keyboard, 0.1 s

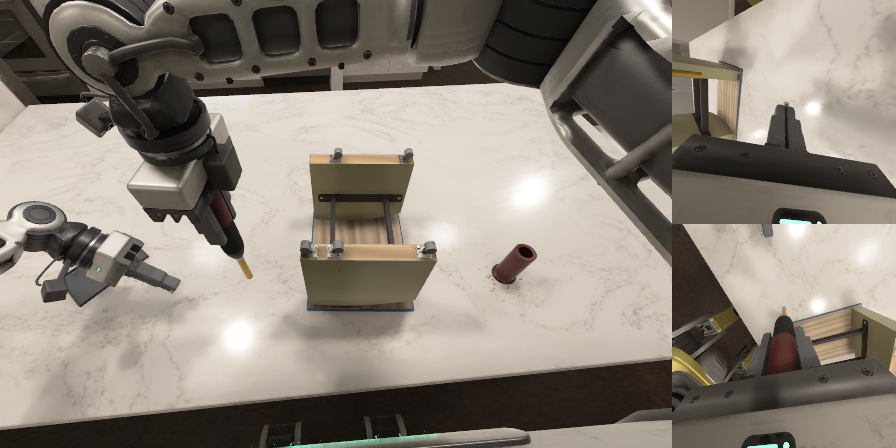R -145 284 216, 0 100 0, 7 0 100, 30. L -306 486 228, 74 66 -14, -67 74 1, 2. Base. Head -4 53. Camera 1308, 0 80 60, 100 0 0

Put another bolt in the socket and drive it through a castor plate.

R> x10 L> d12 r2 k6 q4 l2 x2
